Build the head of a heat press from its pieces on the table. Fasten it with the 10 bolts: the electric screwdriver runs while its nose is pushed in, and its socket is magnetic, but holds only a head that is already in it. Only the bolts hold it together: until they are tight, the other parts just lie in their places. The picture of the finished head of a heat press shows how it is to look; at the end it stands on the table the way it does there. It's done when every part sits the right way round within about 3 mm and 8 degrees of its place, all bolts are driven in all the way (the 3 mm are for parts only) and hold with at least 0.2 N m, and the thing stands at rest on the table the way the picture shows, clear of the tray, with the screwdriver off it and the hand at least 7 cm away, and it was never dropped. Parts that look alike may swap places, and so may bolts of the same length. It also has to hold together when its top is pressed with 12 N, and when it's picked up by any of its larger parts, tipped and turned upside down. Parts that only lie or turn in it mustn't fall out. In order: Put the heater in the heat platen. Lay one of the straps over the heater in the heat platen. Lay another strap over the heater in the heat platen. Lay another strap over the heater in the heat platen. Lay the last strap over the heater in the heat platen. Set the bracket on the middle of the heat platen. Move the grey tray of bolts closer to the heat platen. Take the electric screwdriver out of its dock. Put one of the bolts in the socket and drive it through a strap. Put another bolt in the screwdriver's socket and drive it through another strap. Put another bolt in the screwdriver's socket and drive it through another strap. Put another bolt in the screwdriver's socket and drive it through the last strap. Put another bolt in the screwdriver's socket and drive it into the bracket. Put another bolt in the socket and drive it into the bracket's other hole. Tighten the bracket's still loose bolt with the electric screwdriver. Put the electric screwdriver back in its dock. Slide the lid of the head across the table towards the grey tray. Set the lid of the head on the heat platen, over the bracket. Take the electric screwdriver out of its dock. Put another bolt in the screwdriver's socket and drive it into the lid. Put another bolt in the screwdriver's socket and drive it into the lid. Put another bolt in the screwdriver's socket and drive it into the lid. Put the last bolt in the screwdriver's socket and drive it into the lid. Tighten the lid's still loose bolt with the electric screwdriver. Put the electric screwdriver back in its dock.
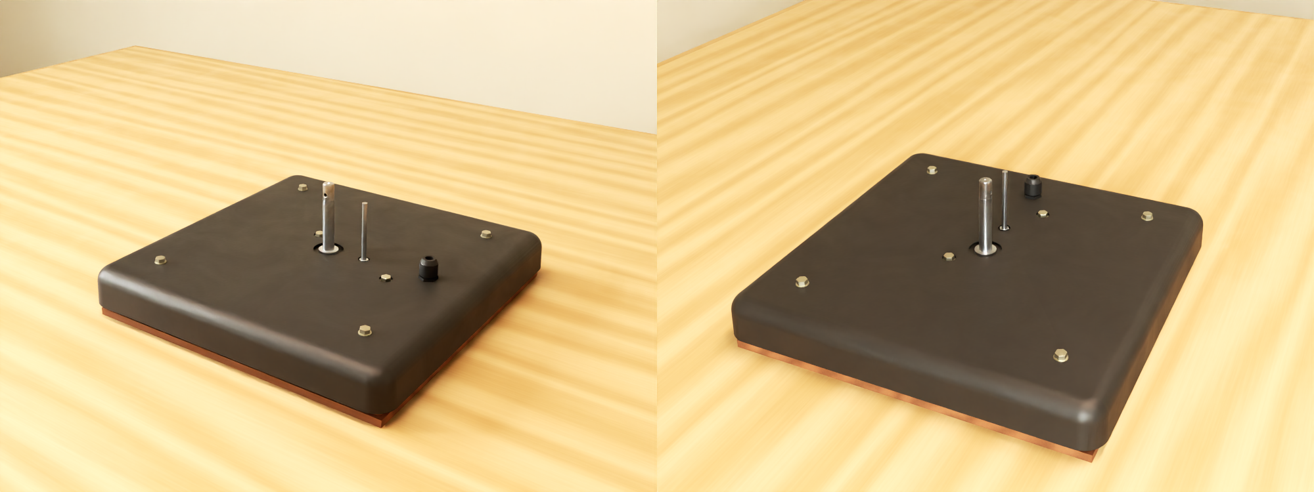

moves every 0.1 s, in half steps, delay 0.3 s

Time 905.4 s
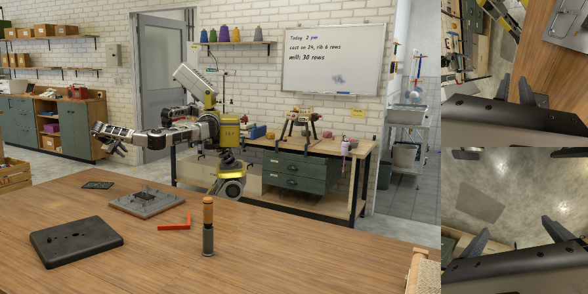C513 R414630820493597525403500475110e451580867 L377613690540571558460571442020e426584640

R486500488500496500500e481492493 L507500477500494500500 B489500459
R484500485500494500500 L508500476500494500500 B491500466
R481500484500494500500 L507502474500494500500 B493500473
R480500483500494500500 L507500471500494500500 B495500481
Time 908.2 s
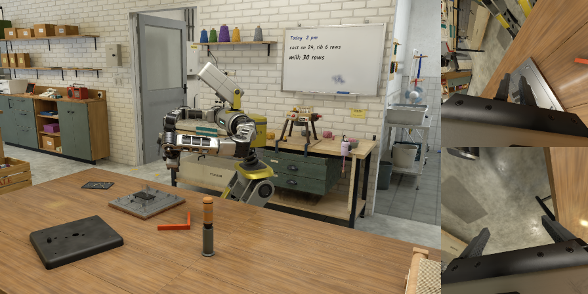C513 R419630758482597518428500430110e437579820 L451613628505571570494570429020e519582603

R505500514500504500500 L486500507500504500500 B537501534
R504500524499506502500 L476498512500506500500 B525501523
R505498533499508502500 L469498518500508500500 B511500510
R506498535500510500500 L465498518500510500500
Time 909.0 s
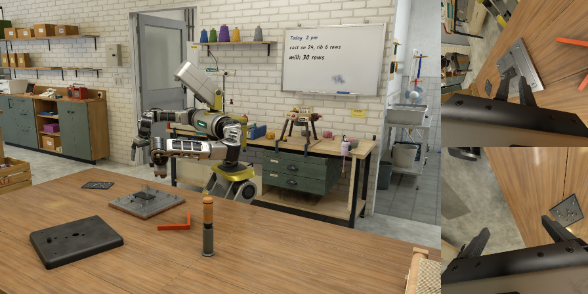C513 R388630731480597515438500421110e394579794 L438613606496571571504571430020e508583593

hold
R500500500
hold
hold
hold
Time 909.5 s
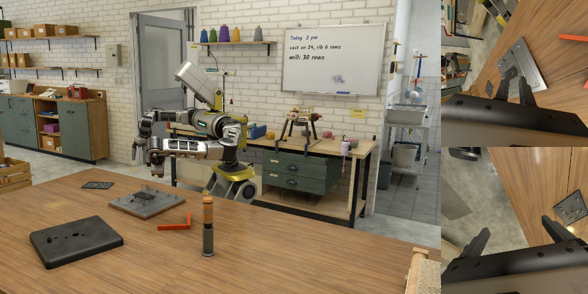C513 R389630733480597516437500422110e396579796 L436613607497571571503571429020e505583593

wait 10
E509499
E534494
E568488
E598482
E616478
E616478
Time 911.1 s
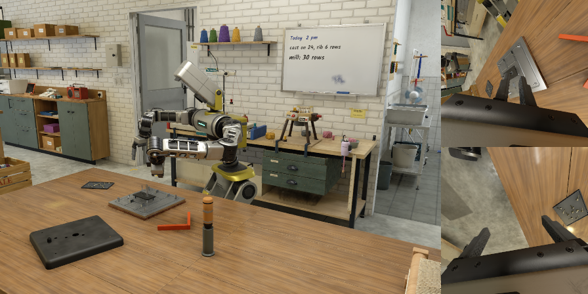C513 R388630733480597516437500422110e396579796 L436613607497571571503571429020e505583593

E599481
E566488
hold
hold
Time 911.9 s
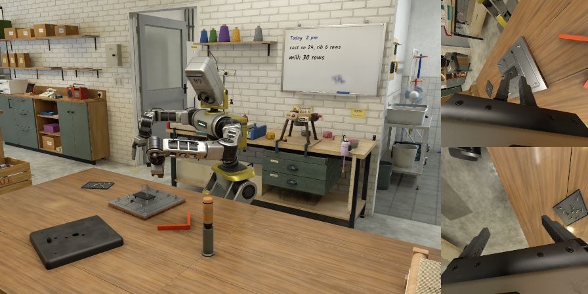C513 R388630733480597516437500422110e396579796 L436613607497571571503571429020e505583593

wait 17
L503498494497498499503
L514496480494494497500
L526494462490490494506
L538492441484484493500
L550490427479478491506
L558490420478476490500
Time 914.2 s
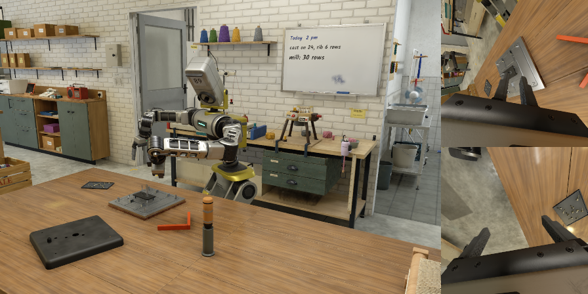C513 R388630733480597516437500422110e396579796 L437613605496572569505569428023e506583593

L560490417477476488506
L558490416477476488500
L558490416475476489507
L559486415475476489500
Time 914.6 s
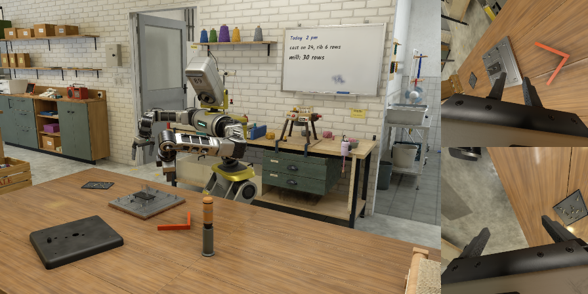C513 R389630733480597516437500422110e396579796 L448611590492582557521557421035e515580592

L559486415477476488506
L560488417477476488500e517482502
L560488419475476489504
L560488419475476489500
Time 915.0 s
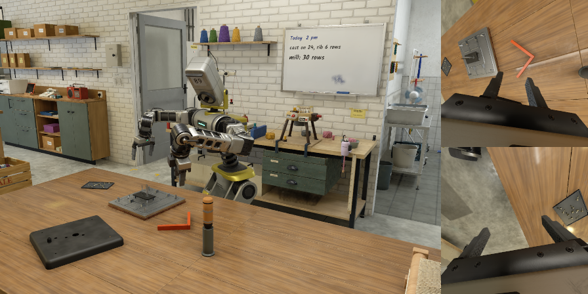C513 R388630733480597516437500422110e396579796 L461608571490591539541540418048e521577592

L559490418475476489500
L556488417475478489500
L554492422477478488500
L546504432481480490500
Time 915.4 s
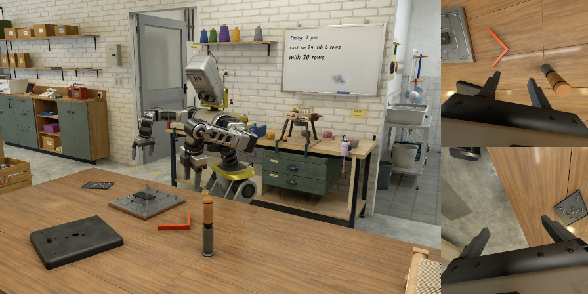C513 R389630733480597516437500422110e396578796 L475605553493598521559521422058e524574593

L534522448484486493500
L517544474
L505556493
L499550498
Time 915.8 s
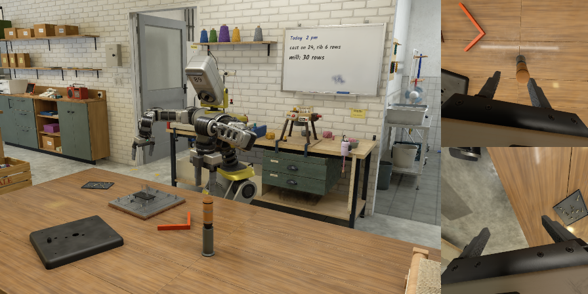C513 R388630733480597516437500422110e396578796 L487604536498600504573504431058e523572593

L500536500
L500518500
hold
hold
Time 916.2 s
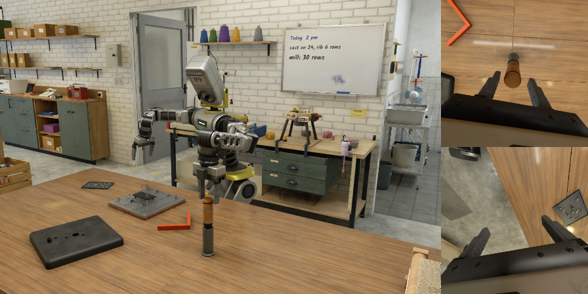C513 R388630733480597516437500422110e396578796 L489614532500600500574500433058e525575593

hold
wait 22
L498508501500500500495
L497522502
L496536500500500500496
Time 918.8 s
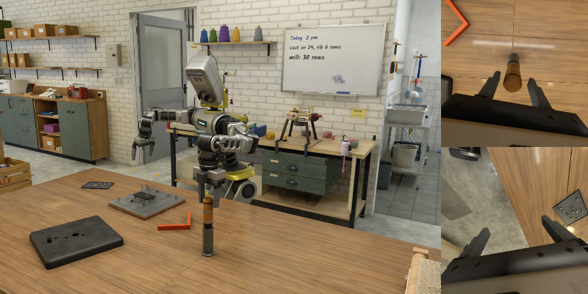C513 R388630733480597516437500422110e396578796 L489617532500600500574500433058e526576593

L496546500
L498548501500500500497
L501544502
L499536503
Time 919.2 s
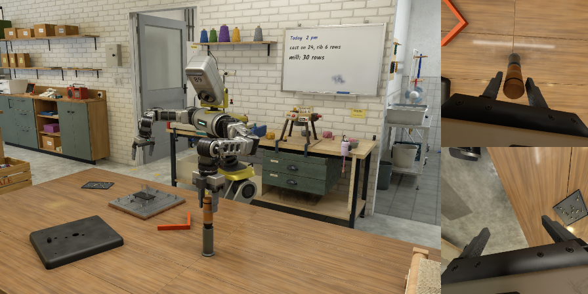C513 R388630733480597516437500422110e396578796 L489622532500600500574500433049e526577593

L501524502
L500512500
hold
hold
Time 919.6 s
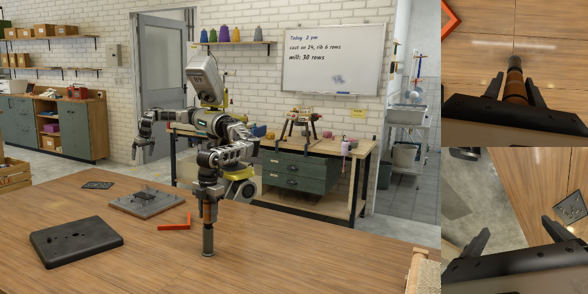C513 R388630733480597516437500422110e396578796 L488631533500600500574500433046e527579593

L500502500500500500460
L500502500500500500460
L498504501500500500464
hold
hold
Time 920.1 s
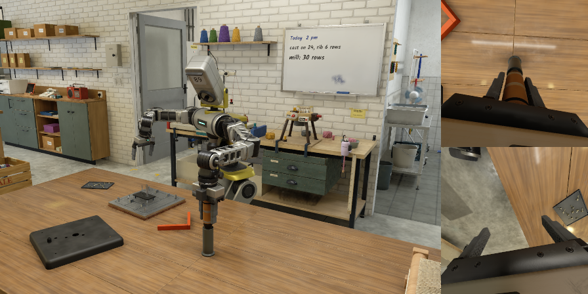C513 R388630733480597516437500422110e396578796 L489632533500600500574500433036e528580593

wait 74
L498500501
L498486501
L498466501
L499448503
L501440502
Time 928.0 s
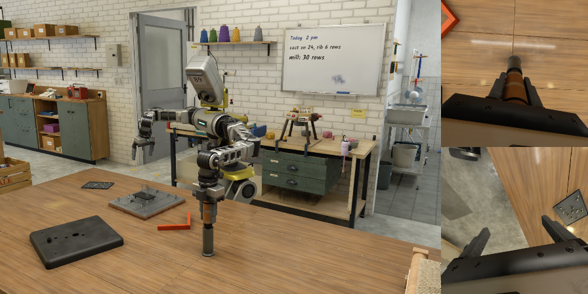C513 R388630733480597516437500422110e396578796 L489632533500600500574500433036e528580593

L501424502
L502408503
L500404507
L491412517
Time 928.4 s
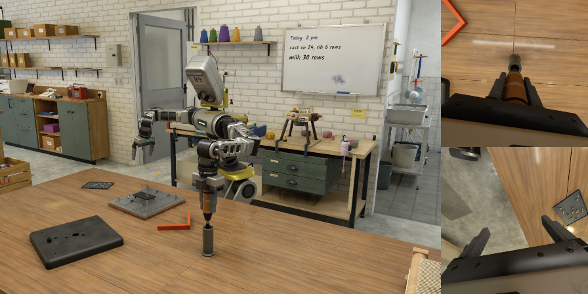C513 R388630733480597516437500422110e396578796 L489620533500600500574500433036e527578593

L475446545
L462478575
L459496589e542504508
L460500590
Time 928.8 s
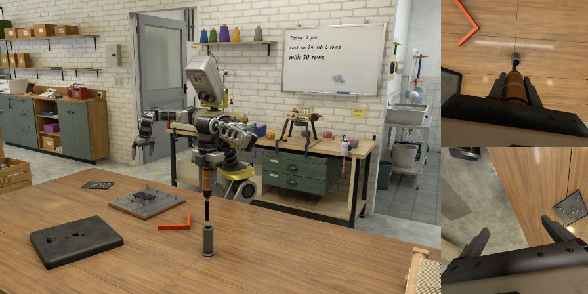C513 R388630733480597516437500422110e396578796 L487601536499600500574500433036e524573593

L459500589
L459500589
L461502588
L462502589
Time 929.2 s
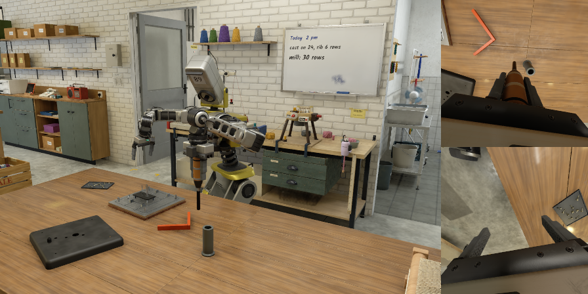C513 R388630733480597516437500422110e396578796 L478600555500600499574499433036e531573594

L460500590
L460498590
L458500591
L457502594
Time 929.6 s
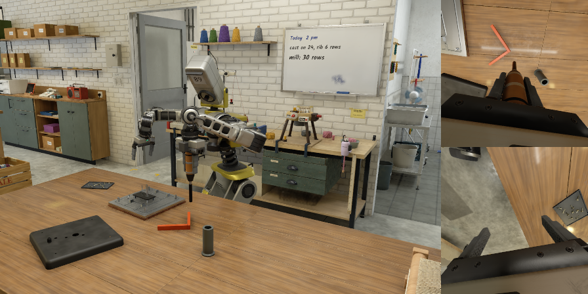C513 R389630733480597516437500422110e396578796 L470600574500600499574499433036e533574594

L457502594e461496493
L456502592
L455502591e446494494
Re500508500 L457500590e443486498
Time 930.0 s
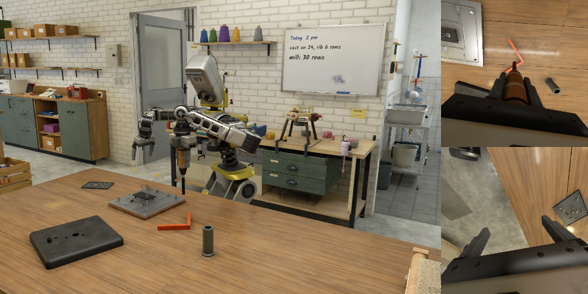C513 R388630733480597516437500422110e396578796 L461600594500600499574499433036e527575593

L460496586e444476500
L464496578e446476503
L473496562
L483498542
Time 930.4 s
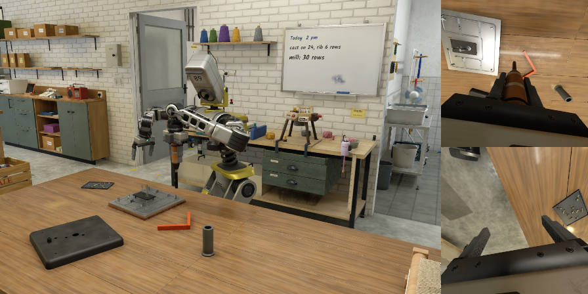C513 R388630733480597516437500422110e396578796 L451601614500600499574499433036e516573592

L491500521
hold
L500498500
hold
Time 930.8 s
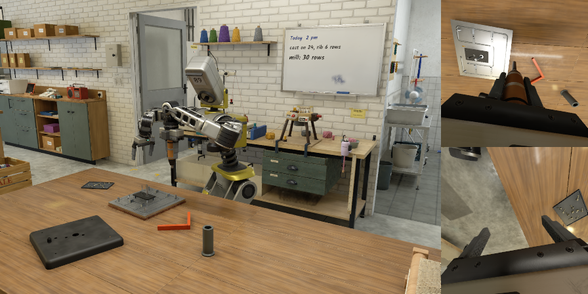C513 R388630733480597516437500422110e396579796 L446601626500600500574500433036e506569593

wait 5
R501500502 L498498501 B498500495
R502500511500502500500 L491498505500502500500 B494500484
R503500528500508500500 L479498515500508500500 B489500469
R506500541500510500500 L470498523500510500500 B483501456
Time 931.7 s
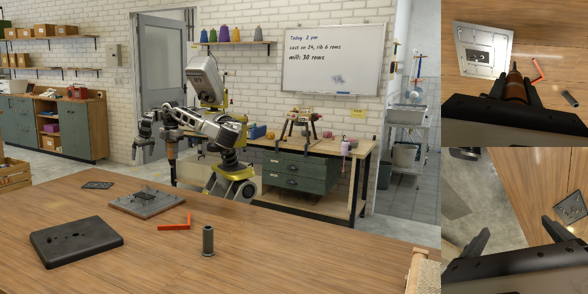C513 R388630733480597516437500422110e396579796 L446601626500600500574500433036e505569593

R509500544500510500500 L466498529500510500500 B479501445
R512498541500510500500 L471496528500510500500 B477501437
R511500534500510500500 L476496524500510500500 B475502431
R510500523500508500500 L482498518498508501500 B474502429
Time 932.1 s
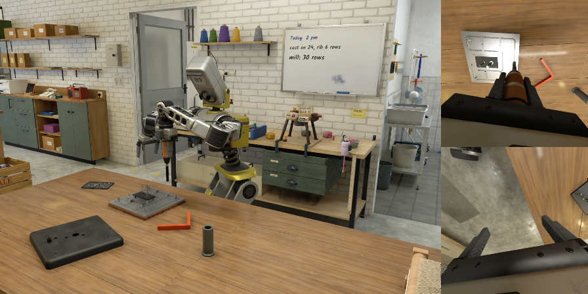C513 R395630750482597519427500431110e410579812 L438601636500600500565500424036e493569596

R508498514 L491498511 B474502430
R502500504 L499498504 B476501435
R496500492500498500500 L505498494502498501500 B479501442
R490500483500496500500 L509498482502496501500 B483501452
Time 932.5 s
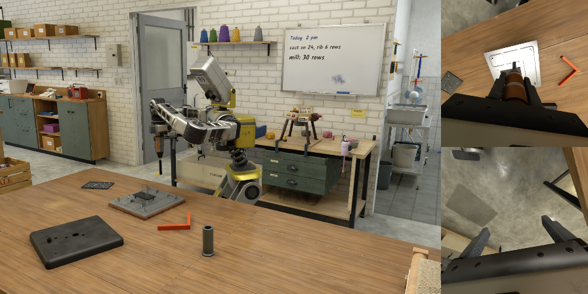C513 R414630778487597522413500451110e446579838 L428601658501600500544500410036e470569609

R483500476500492500500e474494485 L512498472501492498500 B487501464
R476500471500490500500 L517498466501490498500 B492500478
R474500466500490500500 L520500463500490500500 B498500491
R475500467500490500500 L517500466500490500500 B505500494
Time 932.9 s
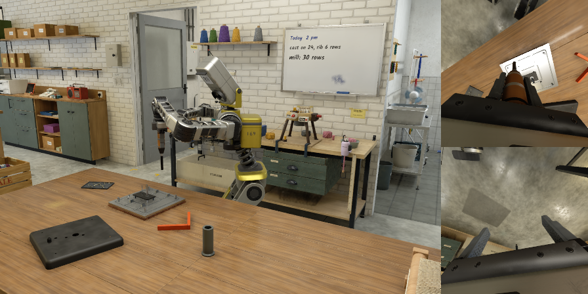C513 R437630799492597524405499470110e476579849 L427601678500600500525500403036e461569619

R485500482 L509498480 B515500486
R500502504500500500500 L496498502498500499500 B524499474
R512502520500506500500 L486498522498506499500 B533499463
R519502524500508500500 L485498528500508500500 B541498455
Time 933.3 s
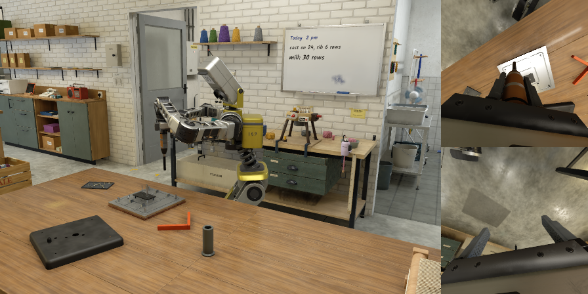C513 R437630795491597524406499467110e475578846 L430601675500600500528501404036e463570616

R519502520500508500500 L488500525500508500500e482490518 B548498447
R519502517501508498500 L489500524500508500500 B554497441
R520500514501506498500 L491498524500506500500 B560496435
R517500512498506499500 L493500521500506500500 B564496431
